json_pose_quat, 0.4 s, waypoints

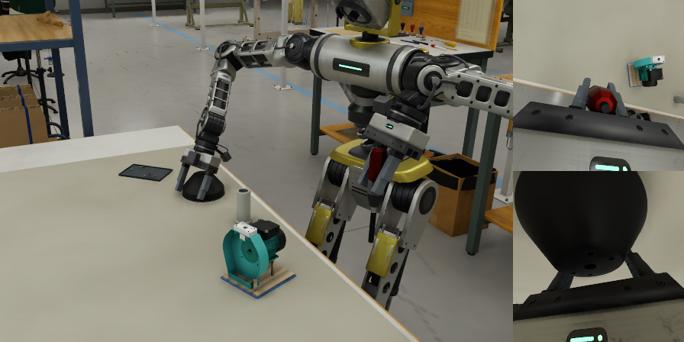R 378 -352 25, 50 6 -87, -14 99 -1, 82. L 468 348 304, 46 -12 -88, -26 -97 0, 30. Base. Camera 1278 920 724, -62 -68 -38, -74 67 1
{"right": {"position": [0.378, -0.352, 0.025], "rotation": [0.258, -0.066, 0.964, 0.015], "gripper": 0.082}, "left": {"position": [0.468, 0.348, 0.304], "rotation": [0.030, 0.961, -0.126, 0.245], "gripper": 0.030}, "base": [0.000, 0.000, 0.000]}

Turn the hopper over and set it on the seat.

{"right": {"position": [0.323, -0.360, 0.024], "rotation": [0.256, -0.065, 0.964, 0.016]}, "left": {"position": [0.467, 0.348, 0.305], "rotation": [0.029, 0.961, -0.126, 0.245], "gripper": 0.000}}
